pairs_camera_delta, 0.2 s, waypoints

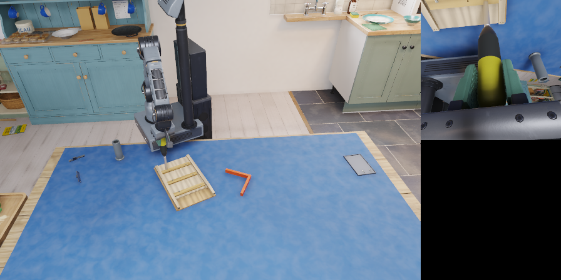R -226 0 1444, -16 60 78, -83 35 -43, 32. Base. Camera 1085, -3 -79 -61

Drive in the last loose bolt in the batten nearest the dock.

position x=+0 y=+4 z=+3 rotation rx=+0.4 ry=+0.5 rz=+0.0 grip=-32 | base forward=+0 left=+0 turn_left=+0.0
